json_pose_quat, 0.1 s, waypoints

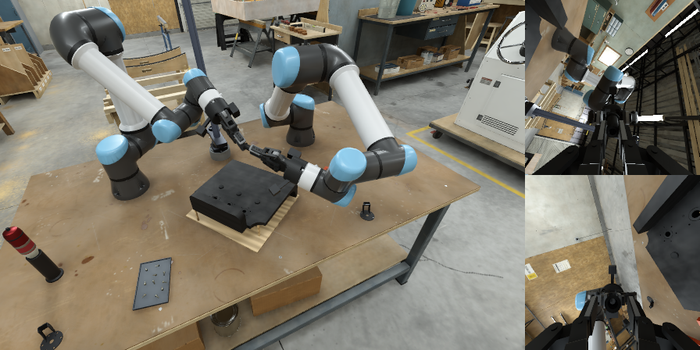R 411 -16 309, 86 21 -46, -50 23 -83, 40. L 465 19 286, -74 -62 26, 50 -24 83, 16. Camera 1076 -218 724, -72 29 -63, 41 91 -5
{"right": {"position": [0.411, -0.016, 0.309], "rotation": [0.459, -0.569, 0.637, -0.245], "gripper": 0.040}, "left": {"position": [0.465, 0.019, 0.286], "rotation": [0.607, 0.598, -0.105, -0.513], "gripper": 0.016}}

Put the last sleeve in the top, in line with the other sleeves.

{"right": {"position": [0.416, -0.016, 0.307], "rotation": [0.460, -0.569, 0.636, -0.245]}, "left": {"position": [0.464, 0.020, 0.286], "gripper": 0.000}}
